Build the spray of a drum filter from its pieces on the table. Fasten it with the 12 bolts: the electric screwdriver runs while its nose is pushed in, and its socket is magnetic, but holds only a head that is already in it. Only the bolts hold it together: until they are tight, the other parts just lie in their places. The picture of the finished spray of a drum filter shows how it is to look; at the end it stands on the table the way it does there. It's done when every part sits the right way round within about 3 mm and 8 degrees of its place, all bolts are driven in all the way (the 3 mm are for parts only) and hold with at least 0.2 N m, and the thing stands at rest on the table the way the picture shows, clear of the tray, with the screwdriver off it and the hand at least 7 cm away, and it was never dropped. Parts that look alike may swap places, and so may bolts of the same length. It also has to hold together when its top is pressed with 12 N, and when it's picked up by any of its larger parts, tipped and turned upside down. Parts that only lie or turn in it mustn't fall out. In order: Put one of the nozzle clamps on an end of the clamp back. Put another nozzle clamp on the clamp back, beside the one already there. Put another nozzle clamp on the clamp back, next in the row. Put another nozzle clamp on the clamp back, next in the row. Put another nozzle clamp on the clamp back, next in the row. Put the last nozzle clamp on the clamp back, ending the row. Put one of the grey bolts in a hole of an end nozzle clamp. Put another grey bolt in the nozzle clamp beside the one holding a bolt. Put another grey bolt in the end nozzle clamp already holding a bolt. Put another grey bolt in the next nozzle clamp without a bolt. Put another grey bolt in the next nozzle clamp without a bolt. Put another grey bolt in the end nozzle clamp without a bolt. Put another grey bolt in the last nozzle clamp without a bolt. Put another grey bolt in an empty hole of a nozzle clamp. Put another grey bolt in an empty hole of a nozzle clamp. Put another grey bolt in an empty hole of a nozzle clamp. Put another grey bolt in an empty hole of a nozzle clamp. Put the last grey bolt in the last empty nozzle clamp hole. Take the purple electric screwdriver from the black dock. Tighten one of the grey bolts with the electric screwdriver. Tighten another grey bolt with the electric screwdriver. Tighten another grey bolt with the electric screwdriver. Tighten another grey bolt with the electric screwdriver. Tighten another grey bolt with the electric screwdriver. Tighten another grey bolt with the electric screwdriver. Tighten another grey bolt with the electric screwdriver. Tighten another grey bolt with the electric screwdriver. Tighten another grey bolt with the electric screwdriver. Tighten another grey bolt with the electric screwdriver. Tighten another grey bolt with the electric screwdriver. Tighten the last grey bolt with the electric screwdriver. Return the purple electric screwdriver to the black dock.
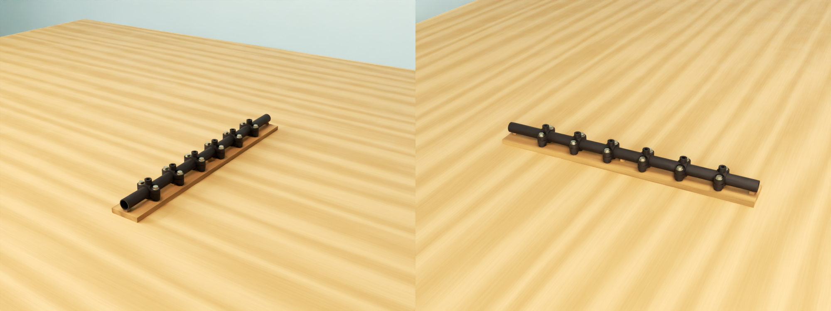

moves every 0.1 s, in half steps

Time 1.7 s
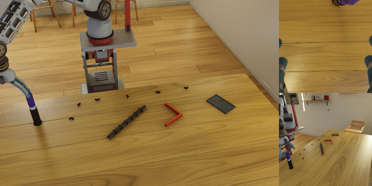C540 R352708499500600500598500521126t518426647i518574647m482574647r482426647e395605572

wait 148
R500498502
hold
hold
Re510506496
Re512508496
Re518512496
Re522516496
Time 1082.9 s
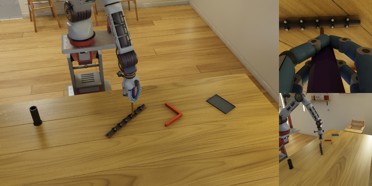C540 R493739532508600504563492577000t521500643i518509646m482504643r482494645e458599574

R500498502
hold
hold
hold
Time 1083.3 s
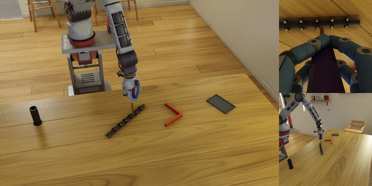C540 R493739532508600504563492577000t521500643i518509646m482504643r482494645e458599574

hold
hold
hold
hold
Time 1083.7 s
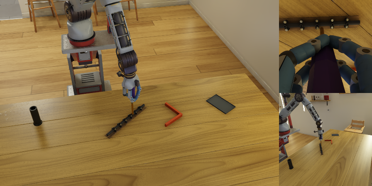C540 R493739532508600504563492577000t521500643i518509646m482504643r482494645e458599574

hold
hold
hold
hold
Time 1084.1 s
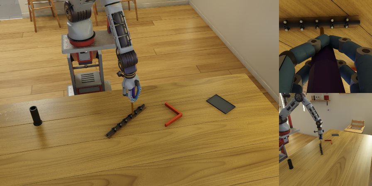C540 R493739532508600504563492577000t521500643i518509646m482504643r482494645e458599574

R496498496
R494500494
R492500492
R492500492
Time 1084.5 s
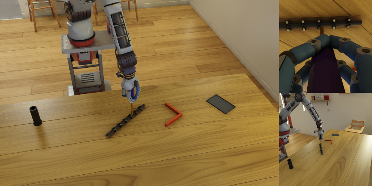C540 R492739531508600504563492577000t521500643i518509646m482504643r482494645e457599573

R490500490
hold
R498502498
hold
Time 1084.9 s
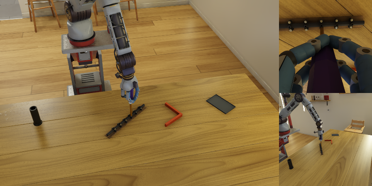C540 R491740530508600504563492577000t521500643i518509646m482504643r482494645e457599572

R500502500
R500498500
hold
Rm500471480
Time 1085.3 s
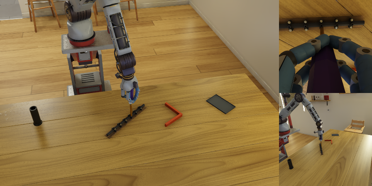C540 R491740530508600504563492577000t521500643i518509646m482504643r482494645e457600572

hold
hold
hold
hold
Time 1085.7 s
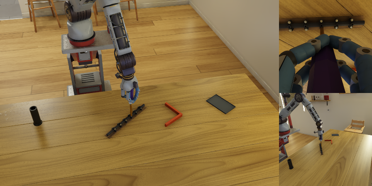C540 R491740530508600504563492577000t521500643i518509646m482504643r482494645e457600572

hold
hold
hold
hold
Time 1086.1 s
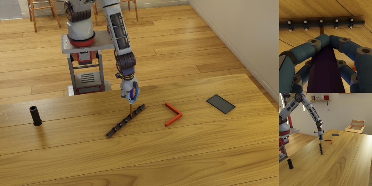C540 R491740530508600504563492577000t521500643i518509646m482504643r482494645e457600572

hold
hold
hold
R500504500
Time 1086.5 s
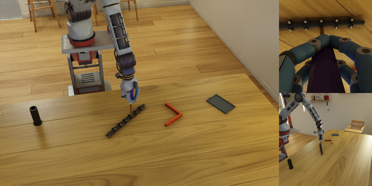C540 R491740530508600504563492577000t521500643i518509646m482504643r482494645e457600572

R500508500
R500512500
R500514502
R500510502
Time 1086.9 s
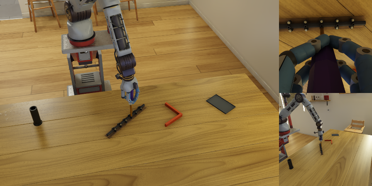C540 R491742530508600504563492577000t521500643i518509646m482504643r482494645e457601571

R500506502
R500508502
R500510502
R500510502
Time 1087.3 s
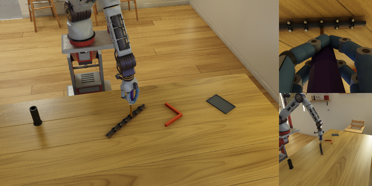C540 R491742530508600504563492577000t521500643i518509646m482504643r482494645e457601571

R500510502
R500510500
R500510502
R500510502
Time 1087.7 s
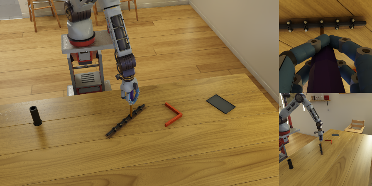C540 R491742530507600504563492577000t521500643i518509646m482504643r482494645e457601571

R500512502
hold
hold
hold
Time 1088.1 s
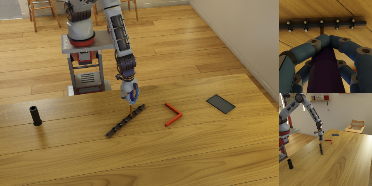C540 R491742530507600504563493577000t521500643i518509646m482504643r482495645e457601571

hold
R500512502
hold
hold
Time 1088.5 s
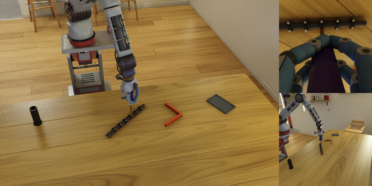C540 R491742530507600504563493577000t521500643i518509646m482504643r482495645e458601571

R500512502
hold
hold
hold
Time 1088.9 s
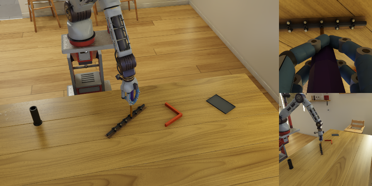C540 R491743530507600504563493577000t521500643i518509646m482504643r482494645e458601571

R500512502
hold
hold
R500512502
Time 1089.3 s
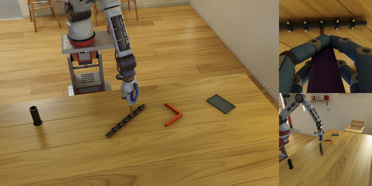C540 R491743530507600504563493577000t521500643i518509646m482504643r482494645e458601571

hold
hold
R500512502
hold
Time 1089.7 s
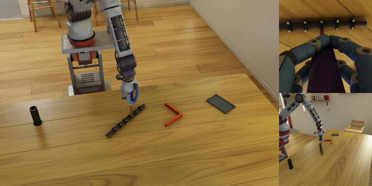C540 R491743530507600504563493577000t521500643i518509646m482504643r482494645e458602571

hold
R500512502
hold
hold
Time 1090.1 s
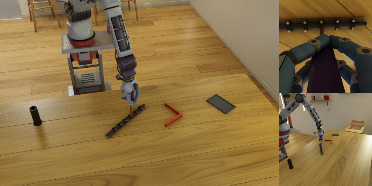C540 R491743530507600504563493577000t521500643i518508646m482504643r482495645e458602571

hold
hold
hold
hold
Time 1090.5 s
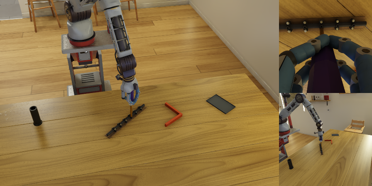C540 R491743530507600504563492577000t521500643i518508646m482504643r482495645e458602571

hold
hold
hold
hold
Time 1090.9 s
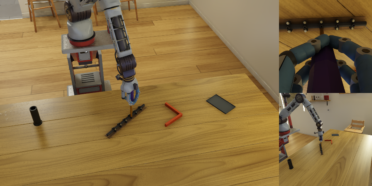C540 R491743530507600504563492577000t521500643i518508646m482504643r482495645e458602571

hold
hold
hold
hold
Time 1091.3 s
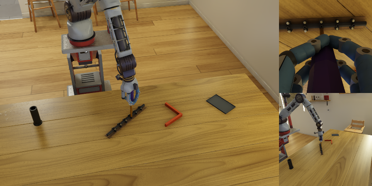C540 R491743530507600504563492577000t521500643i518508646m482504643r482495645e458602571

hold
hold
hold
hold
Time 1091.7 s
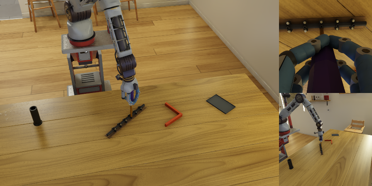C540 R491743530507600504563492577000t521500643i518508646m482504643r482495645e458602571

hold
hold
hold
hold
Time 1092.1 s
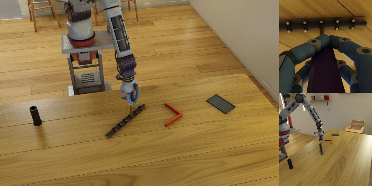C540 R491743530507600504563492577000t521500643i518508646m482504643r482495645e458602571

hold
hold
hold
hold
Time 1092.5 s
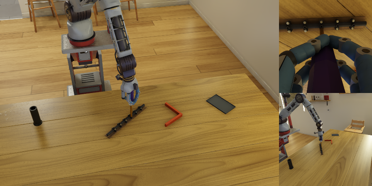C540 R491743530507600504563492577000t521500643i518508646m482504643r482495645e458602571

hold
hold
hold
hold
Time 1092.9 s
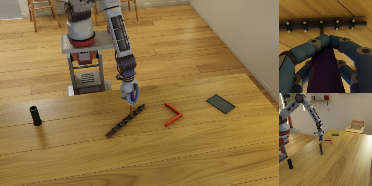C540 R491743530507600504563492577000t521500643i518508646m482504643r482495645e458602571

hold
hold
hold
hold
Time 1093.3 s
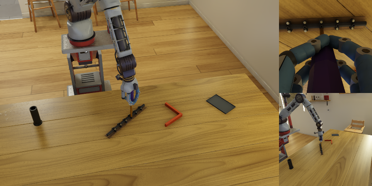C540 R491743530507600504563492577000t521500643i518508646m482504643r482495645e458602571

hold
hold
hold
hold
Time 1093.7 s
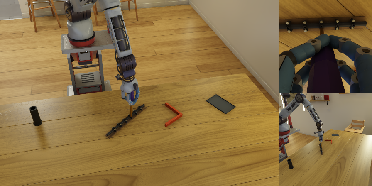C540 R491743530507600504563492577000t521500643i518508646m482504643r482495645e458602571

hold
hold
hold
hold
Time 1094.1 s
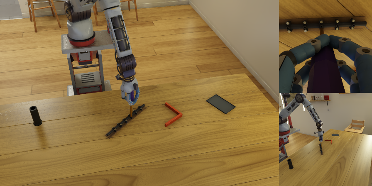C540 R491743530507600504563492577000t521500643i518508646m482504643r482495645e458602571

hold
hold
hold
hold
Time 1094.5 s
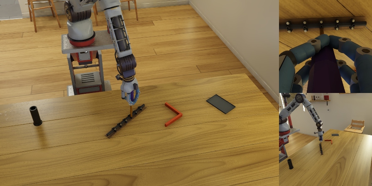C540 R491743530507600504563492577000t521500643i518508646m482504643r482495645e458602571

hold
hold
hold
hold
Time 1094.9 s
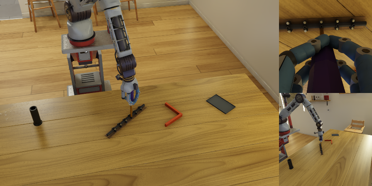C540 R491743530507600504563492577000t521500643i518508646m482504643r482495645e458602571

R498510500502500498500
R494502494506502494500
R486498486512502490500
R480500478518500484500
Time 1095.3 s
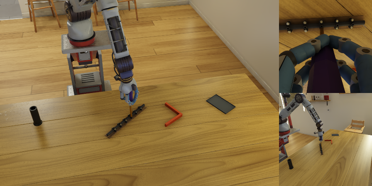C540 R490742528512599509563486576000t521500643i518508646m482504643r482495645e456602569

R475508471524500479500
R473510467528500477500
R473512467526500479500
R479512474522500482500
